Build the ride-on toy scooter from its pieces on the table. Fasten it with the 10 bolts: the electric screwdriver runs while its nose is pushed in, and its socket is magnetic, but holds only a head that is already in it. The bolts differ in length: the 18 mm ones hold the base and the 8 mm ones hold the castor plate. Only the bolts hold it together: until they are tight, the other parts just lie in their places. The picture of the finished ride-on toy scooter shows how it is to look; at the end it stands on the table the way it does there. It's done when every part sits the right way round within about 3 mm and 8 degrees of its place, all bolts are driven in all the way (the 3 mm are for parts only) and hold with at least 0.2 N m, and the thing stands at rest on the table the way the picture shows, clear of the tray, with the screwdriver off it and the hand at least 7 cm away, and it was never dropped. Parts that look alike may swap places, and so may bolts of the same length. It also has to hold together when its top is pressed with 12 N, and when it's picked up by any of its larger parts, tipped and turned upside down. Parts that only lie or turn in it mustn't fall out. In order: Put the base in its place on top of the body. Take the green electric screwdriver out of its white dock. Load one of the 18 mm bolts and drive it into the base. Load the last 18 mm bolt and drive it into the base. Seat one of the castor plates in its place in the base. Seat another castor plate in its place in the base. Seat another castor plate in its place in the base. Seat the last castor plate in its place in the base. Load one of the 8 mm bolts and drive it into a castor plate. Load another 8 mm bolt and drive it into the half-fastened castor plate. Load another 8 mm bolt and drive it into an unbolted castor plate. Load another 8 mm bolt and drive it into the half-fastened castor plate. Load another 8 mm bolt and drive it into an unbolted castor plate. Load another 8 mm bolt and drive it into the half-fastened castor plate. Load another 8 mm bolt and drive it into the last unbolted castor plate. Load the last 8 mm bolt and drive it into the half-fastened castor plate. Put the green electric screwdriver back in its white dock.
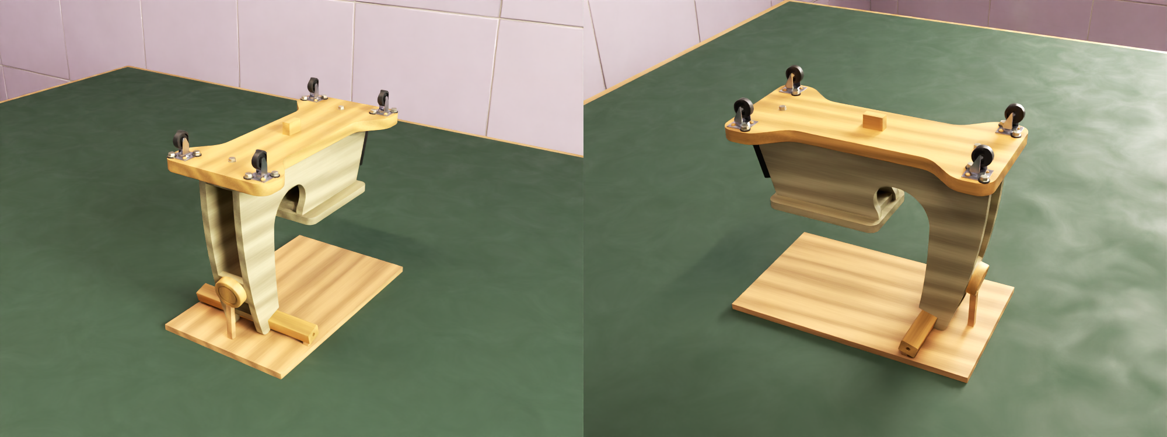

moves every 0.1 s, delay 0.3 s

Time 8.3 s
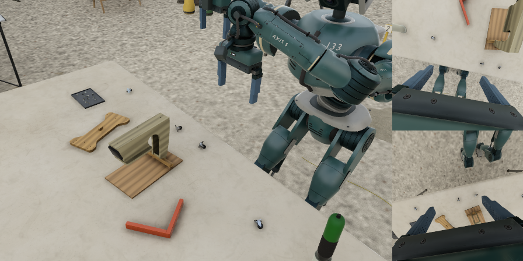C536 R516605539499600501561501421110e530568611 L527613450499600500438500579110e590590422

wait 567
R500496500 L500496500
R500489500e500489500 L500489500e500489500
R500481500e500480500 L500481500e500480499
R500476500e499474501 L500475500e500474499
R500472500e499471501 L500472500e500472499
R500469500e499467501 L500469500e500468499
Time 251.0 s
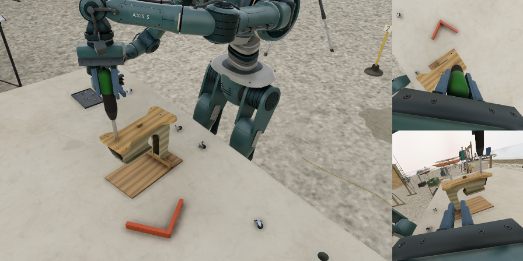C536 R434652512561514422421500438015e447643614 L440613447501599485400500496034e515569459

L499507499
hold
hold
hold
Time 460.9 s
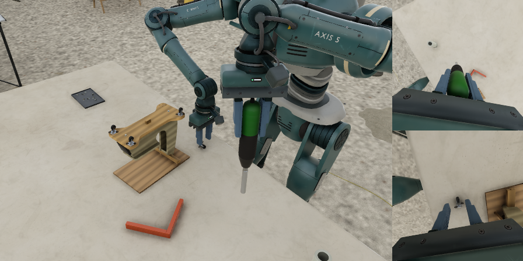C536 R508689494499600501429500429036e468598545 L524595379501599485400500497034e597559382

R500506499
R499506499
R500506499
R501505499
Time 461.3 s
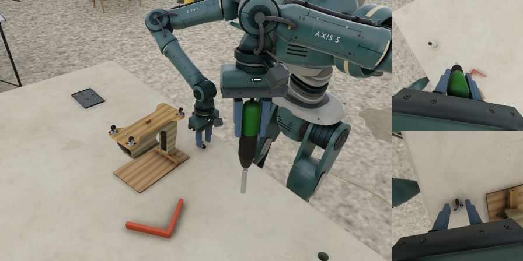C536 R507692493500600500429500430036e468599546 L524595379501599485400500497034e597559382

R501505499
R500506500
R500506501
R500505500
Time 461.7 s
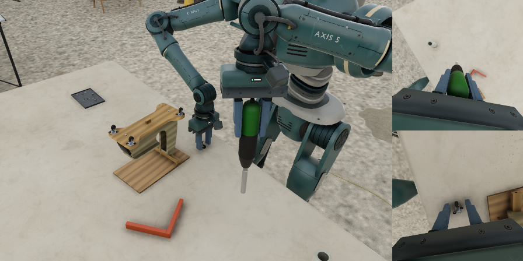C536 R507694493500600500429500430036e468601545 L524595379501599485400500497034e597559382

R500505500
R500505500
R500500500
hold
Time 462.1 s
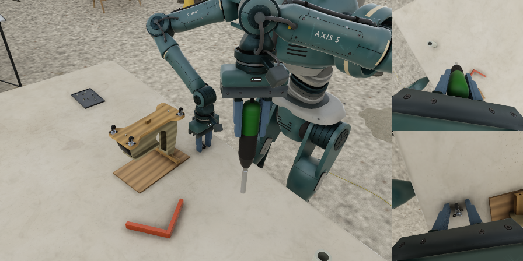C536 R507697493500600500429500430036e469602544 L524595379501599485400500497034e597559382

hold
hold
hold
hold
hold
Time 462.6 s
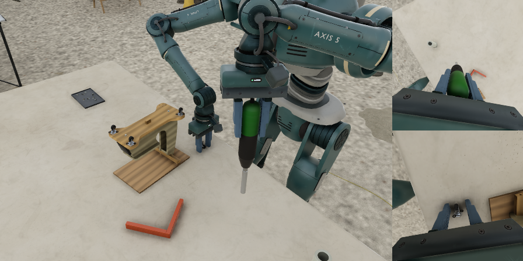C536 R507697493500600500429500430036e469603544 L524595379501599485400500497034e597559382

hold
hold
hold
hold
hold
R500500501500500500464
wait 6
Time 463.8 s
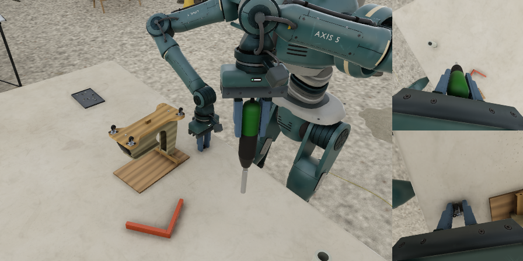C536 R507697493500600500429500430018e469603544 L524595379501599485400500497034e597559382

hold
hold
hold
hold
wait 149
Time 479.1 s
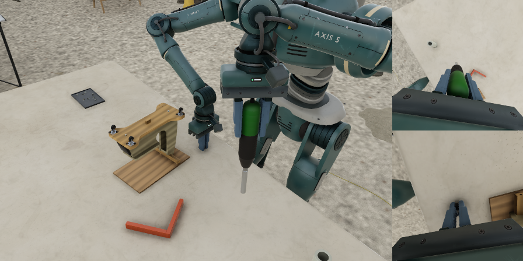C536 R507697493500600500429500430008e469603544 L524595379501599485400500497034e597559382

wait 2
R501496501
R502489502
R504479506
R507469513
R504464519495500492500
R499462522487500480500
R495465521483500474500
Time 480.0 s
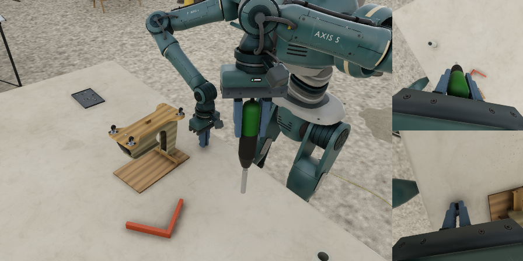C536 R508692494500600500429500430008e468600546 L524595379501599485400500497034e597559382

R493469518482500474500
R491471515482500475500
R489471515481500475500
R487471516481500475500e529501542
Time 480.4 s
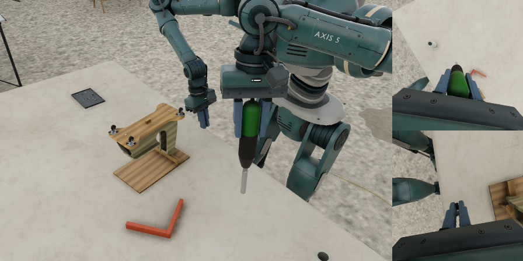C536 R509677503522596485429505429008e471590573 L524595379501599485400500497034e597559382

R486470518481500473500
R484464521478500469500
R480458521475500467500
R471460510476500471500
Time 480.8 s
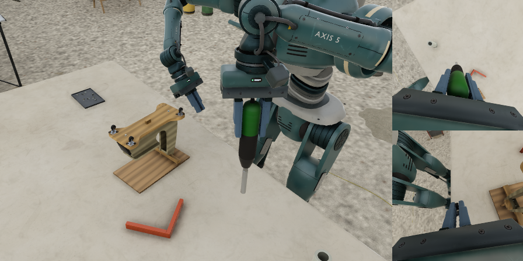C536 R505664510553575461432510427008e484586596 L524595379501599485400500497034e597560382

R463466495481499477500e484515478
R457473484487499486500
R456477479491499493500
R458481473493499497500
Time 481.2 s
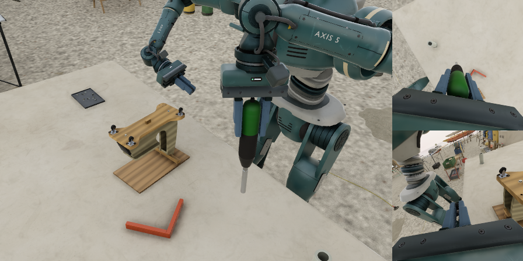C536 R496648518576530442437513423008e487588600 L524595379501599485400500497034e597560382

R464487467493500498500
R470495460493500498500
R477501456494500498500e483516453
R494507458495500498500
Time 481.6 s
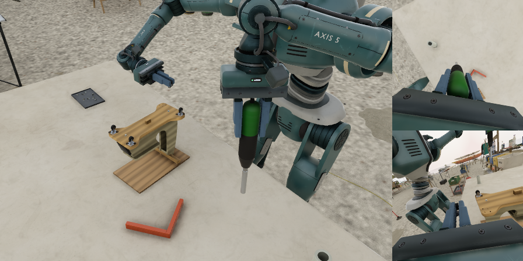C536 R477638510580511441440508421008e479594588 L524595379501599485400500497034e597559382

R510511465496500499500
R516511478
R513507489
R507504496
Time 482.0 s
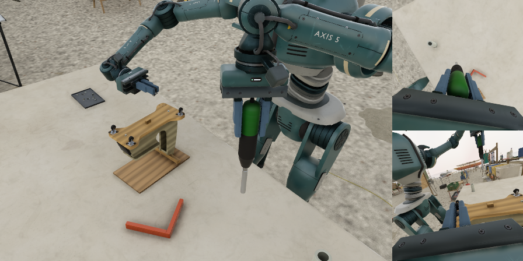C536 R468637493580503440440502420008e472600571 L524595379501599485400500497034e597559382

hold
hold
hold
hold
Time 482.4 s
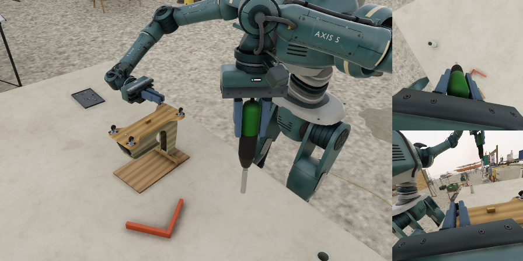C536 R473641487580502440440501420008e472603568 L524595379501599485400500497034e597559382

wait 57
R500501500
R501503500
R501505501
R501506501
R501506501
R500506500
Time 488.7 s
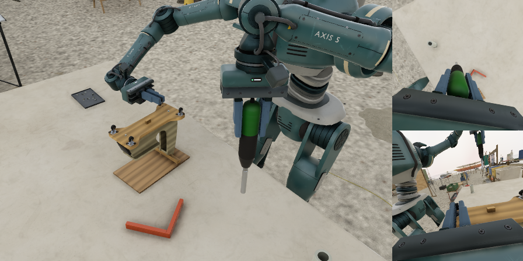C536 R473641486580502440440501420008e472603568 L524595379501599485400500497034e597559382

R500506500
R500506500
R500506501
R500506501
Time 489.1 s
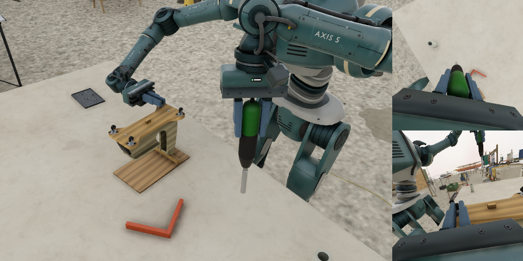C536 R473644487580502440440501420008e473604567 L524595379501599485400500497034e597559382

R500506500
R501505500
R501505500
R501506500
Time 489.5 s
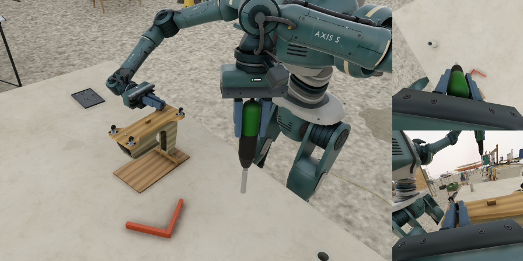C536 R473646487580502440440501420008e473606566 L524595379501599485400500497034e597559382

R500500500
hold
hold
hold
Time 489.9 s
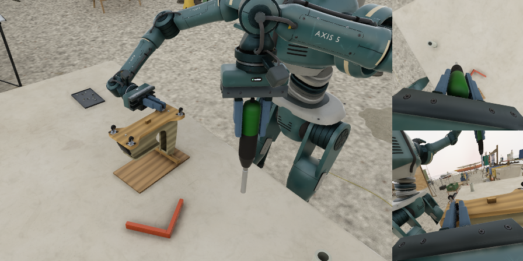C536 R473648487580501440440501420008e473607565 L524595379501599485400500497034e597559382

hold
hold
hold
hold
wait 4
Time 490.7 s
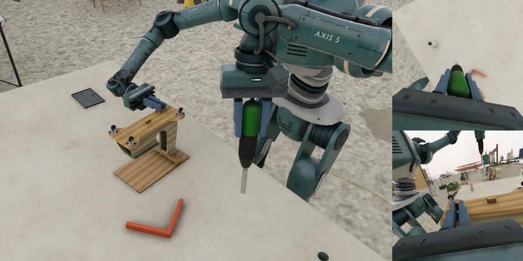C536 R473648487580502440440501420008e473607566 L524595379501599485400500497034e597559382

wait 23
R500500500500500500526
hold
hold
hold
hold
hold
hold
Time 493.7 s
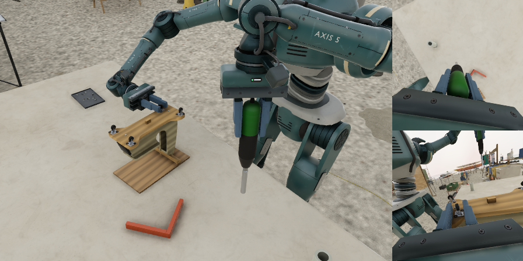C536 R473648487580502440440501420029e473607566 L524595379501599485400500497034e597559382

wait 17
R500500501503500504500
R499500502507500509500
R497501503513500516500
R496502503519501522500
R495500504523501527500
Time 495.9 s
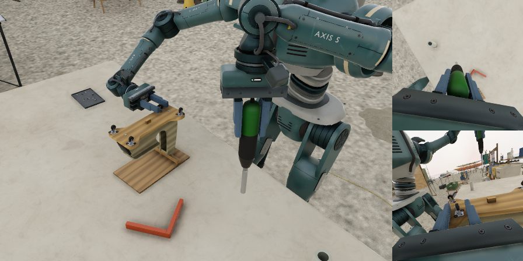C536 R473648487580504440440501420034e473606566 L524595379501599485400500497034e597559382

R495498505526502531500
R495497504526502532500e499462510
R496496503526502532500
R498496501526503533500
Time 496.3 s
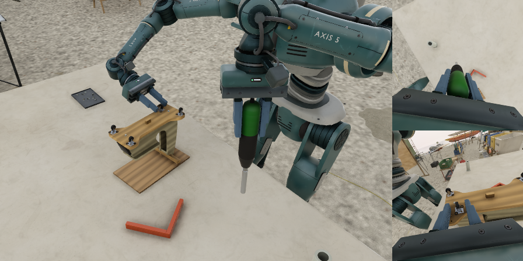C536 R472648488573542446439505421034e472594573 L524595379501599485400500497034e597559382

R500495500525503533500
R501496500523503530500
R501497500519503526500
R501497500513503519500
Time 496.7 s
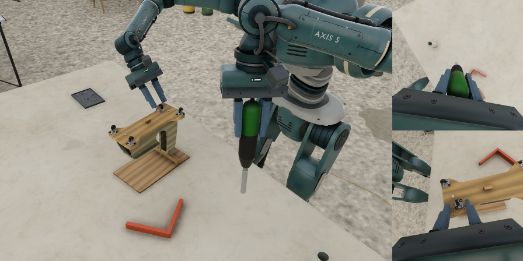C536 R471647489540587470434505425034e471580574 L524595379501599485400500497034e597559382

R501497500508502511500
R500499501504501505500
hold
hold
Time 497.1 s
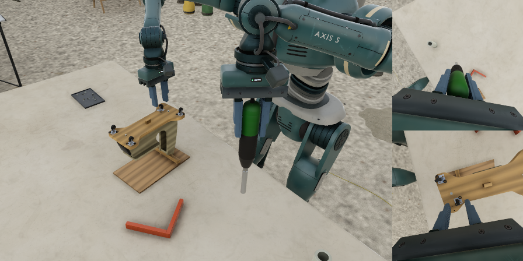C536 R471645488504600496429500429034e468571563 L524595379501599485400500497034e597559382

hold
hold
hold
hold
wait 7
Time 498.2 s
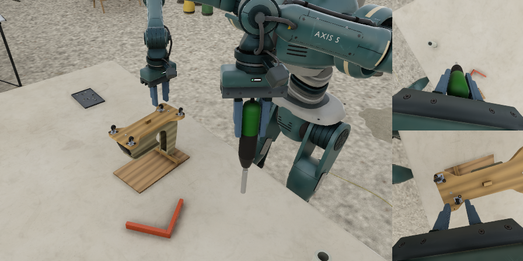C536 R471645489500600500429500430034e468570561 L524595379501599485400500497034e597559382

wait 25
R500500500500498500500
R500501500500495500500e500497498
R499503501500493500500
R498506501500492500500
R499509501500492500500
R500509501
R500507500
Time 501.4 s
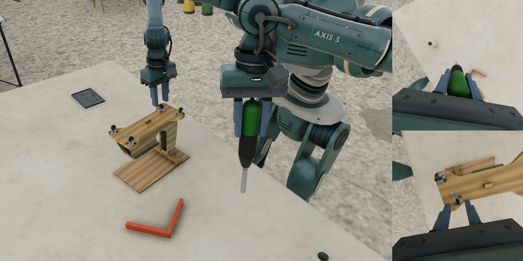C536 R471646489500600500434500425034e468570561 L524595379501599485400500497034e597559382

R500504500
hold
hold
hold
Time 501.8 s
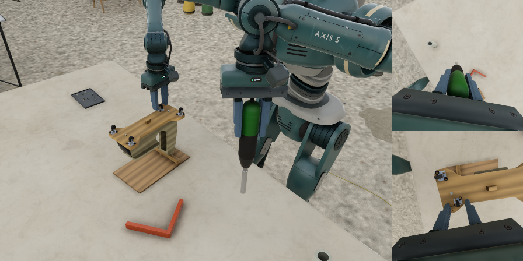C536 R471649489500600500439500421034e468571561 L524595379501599485400500497034e597559382

hold
hold
hold
R500500500500500500466
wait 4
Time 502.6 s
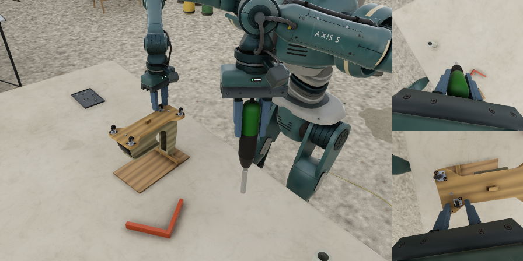C536 R471649489500600500439500421029e468571561 L524595379501599485400500497034e597559382

hold
hold
hold
hold
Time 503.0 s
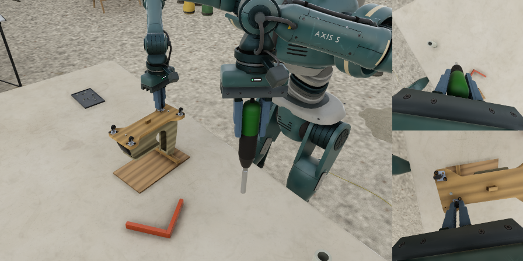C536 R471649489500600500439500421008e468571561 L524595379501599485400500497034e597559382

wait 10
R500499501500499500500
R500497501500495500500
R501494500500489500500
R501492501500481500500
R501492503501473500500
R501494505501466500500
R501497507500462500500e502498507
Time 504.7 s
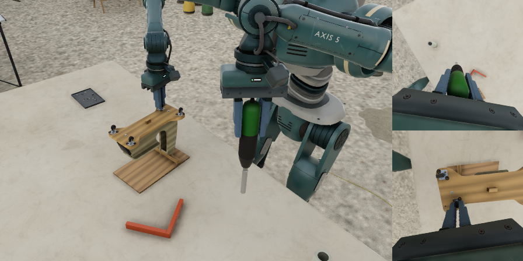C536 R471648489500600500445500416008e468571561 L524595379501599485400500497034e597559382

R501499507500461500500
R501500507500461500500
R501500507500461500500
R501501507500462500500
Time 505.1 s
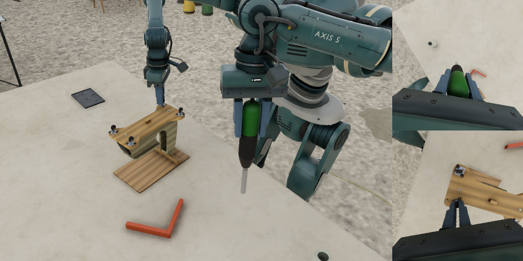C536 R471646491500600501489500401008e468570563 L524595379501599485400500497034e597559382

R501500507501465500500e501499505
R500501506501471500500
R500503503500481500500
R500505502500489500500
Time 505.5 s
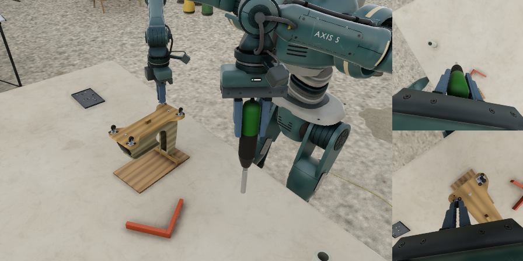C536 R471646494499600500545500411008e469571567 L524595379501599485400500497034e597560382

R499503500500495500500
hold
R500500500
hold
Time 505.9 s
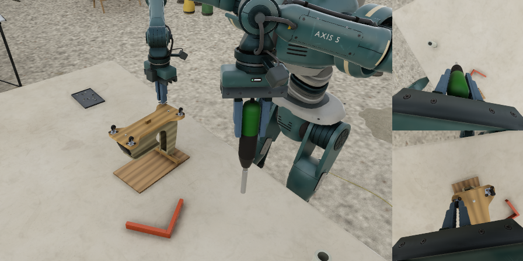C536 R471647496499600501570501429008e469572568 L524595379501599485400500497034e597559382

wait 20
R500500500500499500500
R500502500
R500503501500499500500
R500504501500499500500
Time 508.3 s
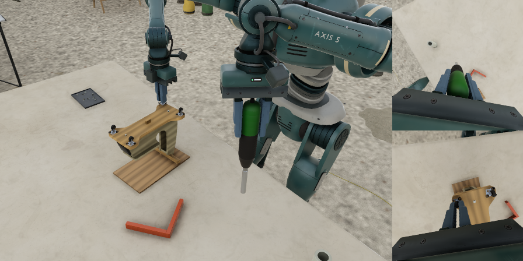C536 R471647496499600501571501430008e469572568 L524595379501599485400500497034e597559382

R500504501
R500503501
R500502501
R501501500
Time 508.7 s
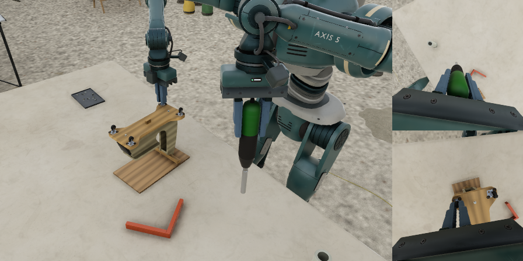C536 R471649496499600501572501431008e469572567 L524595379501599485400500497034e597559382

hold
hold
R501501500
hold
R500501500
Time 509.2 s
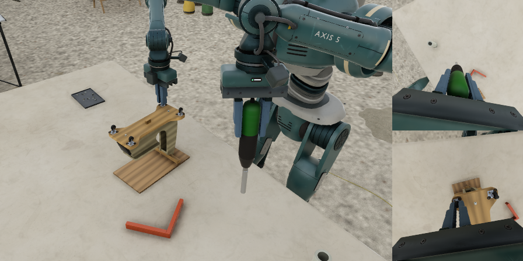C536 R471649496499600501572501431008e469573567 L524595379501599485400500497034e597559382

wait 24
R500500500500500500522
hold
hold
hold
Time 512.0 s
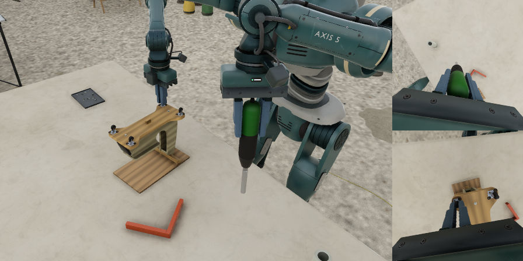C536 R471649496499600501572501431011e469573567 L524595379501599485400500497034e597559382

hold
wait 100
R500495500
R500489500500502500503
R499483501500512500500
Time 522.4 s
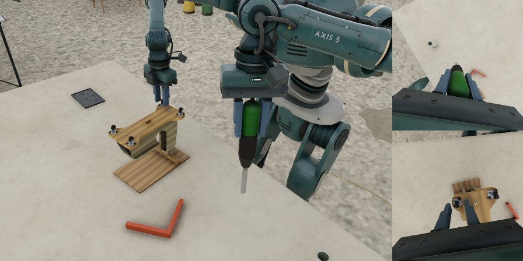C536 R471649496499600501572501431030e469573567 L524595379501599485400500497034e597559382

R497481502500525500494e503491505
R491486505499535500500
R484494509500541500494
R480499512500543500500
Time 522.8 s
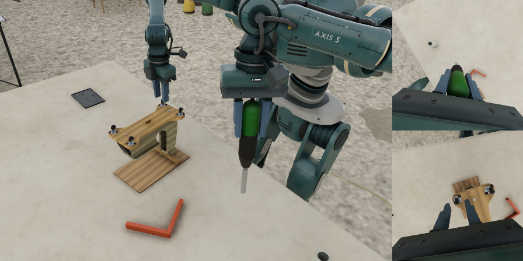C536 R471644496499600501563501423033e470571568 L524595379501599485400500497034e597559382

R480501513500543500500e503500511
R480500514500543500500
R480499514500542500497
R481500513500543500507
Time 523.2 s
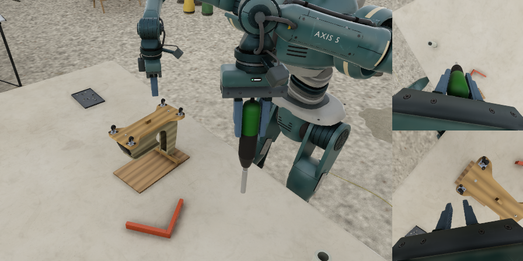C536 R465642500500600501508501400026e471570572 L524595379501599485400500497034e597560382

R482501512500543501500
R482501511500543501500e503499506
R481501511500543500497
R481500511500543500507
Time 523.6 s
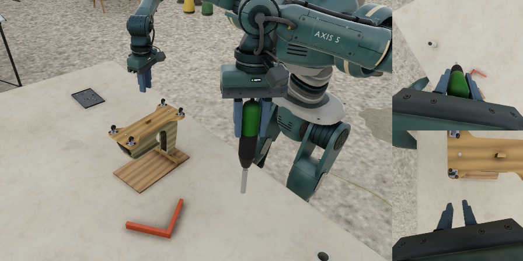C536 R457641506501600500448501415023e473571577 L524595379501599485400500497034e597559382

R481500512500543500500
R482502511500543501500
R484504510500543501497e500499501
R487507509500543500500
